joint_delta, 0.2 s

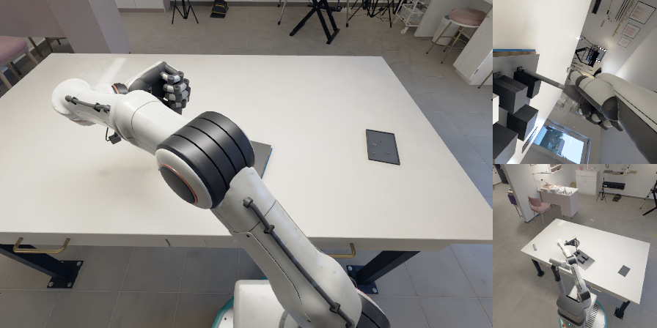R joints -52 41 67 -114 122 -12, 602 290 171, 1 -96 -28, 100 2 -2, 0, tips 93 135 113, 30 45 98, 8 45 82, -17 46 76, -41 59 63. Torso joints 290. Base. Head 0 50. Camera 18 159 592, 64 0 -77, 0 -100 0

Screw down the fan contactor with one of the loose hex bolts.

R500499497503499500500t498500501i500500495m500503500r500503498l500500500 B500500500
